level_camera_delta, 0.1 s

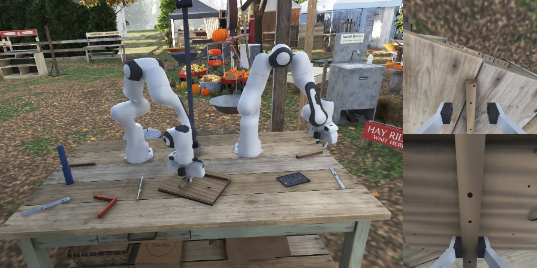R -113 738 1204, 0 100 0, 89 0 -46, 18. L 711 733 1542, 1 100 0, 34 -1 -94, 48. Camera 798, -2 38 93, 100 5 0

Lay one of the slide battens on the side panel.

R492512504500500500482
